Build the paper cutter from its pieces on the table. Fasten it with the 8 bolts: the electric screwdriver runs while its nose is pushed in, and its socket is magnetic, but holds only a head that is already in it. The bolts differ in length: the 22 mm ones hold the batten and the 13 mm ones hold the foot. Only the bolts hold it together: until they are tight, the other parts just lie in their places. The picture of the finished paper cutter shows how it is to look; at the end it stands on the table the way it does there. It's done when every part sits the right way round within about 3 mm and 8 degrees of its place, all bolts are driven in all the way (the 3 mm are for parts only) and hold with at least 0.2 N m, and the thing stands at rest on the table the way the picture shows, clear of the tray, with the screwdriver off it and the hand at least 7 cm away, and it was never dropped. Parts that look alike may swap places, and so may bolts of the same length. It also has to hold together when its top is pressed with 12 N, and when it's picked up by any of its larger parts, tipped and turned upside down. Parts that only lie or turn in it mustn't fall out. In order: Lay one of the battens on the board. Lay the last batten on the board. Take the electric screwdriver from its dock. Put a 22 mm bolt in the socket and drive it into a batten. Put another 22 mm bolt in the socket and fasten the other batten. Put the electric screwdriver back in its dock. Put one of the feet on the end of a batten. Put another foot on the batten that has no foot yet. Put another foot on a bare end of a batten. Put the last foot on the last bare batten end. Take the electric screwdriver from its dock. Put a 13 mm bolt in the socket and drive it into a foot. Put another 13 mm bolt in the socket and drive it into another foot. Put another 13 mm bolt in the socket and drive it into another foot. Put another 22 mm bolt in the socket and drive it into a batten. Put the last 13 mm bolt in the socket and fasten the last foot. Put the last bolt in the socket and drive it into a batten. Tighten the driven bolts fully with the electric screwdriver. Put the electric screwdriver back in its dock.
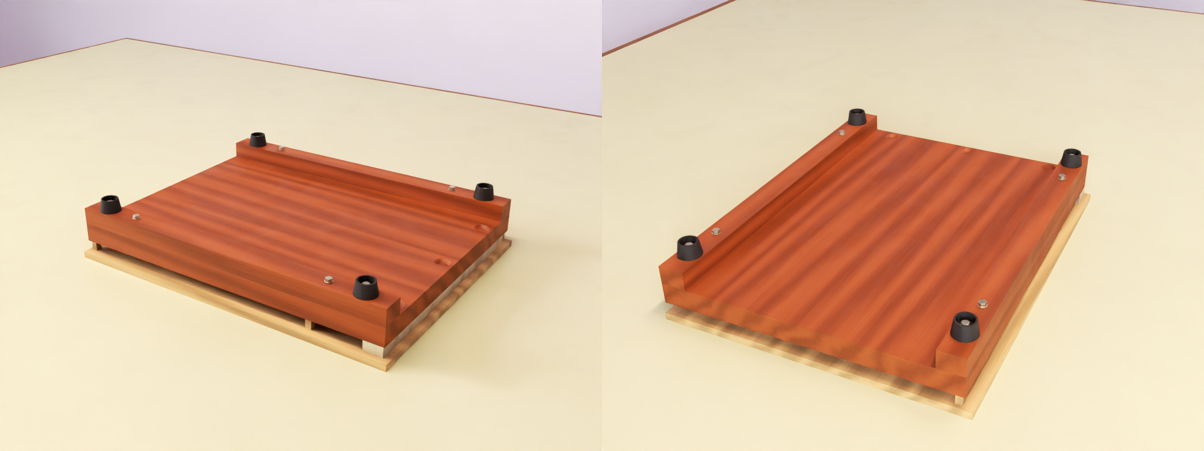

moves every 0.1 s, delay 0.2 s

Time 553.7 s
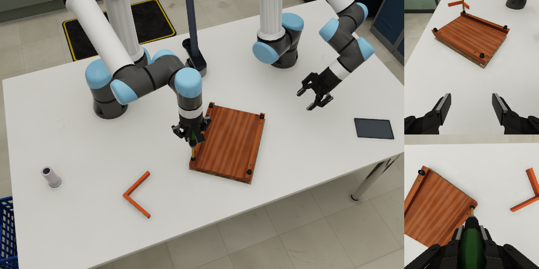C557 R484756414502600501406502465028 L592775468440577477464500593071

R500494500
hold
hold
hold
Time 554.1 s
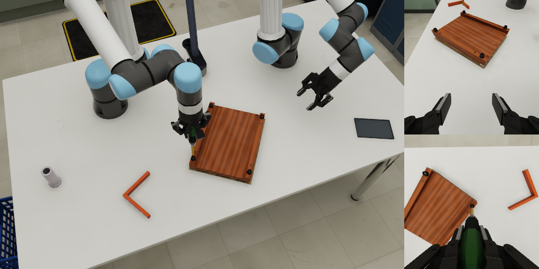C557 R484752414501600501406502465028 L592775468440577477464500593071

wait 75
R500498500
R500493501
R495489500
R481488498
R466491495
R454493494
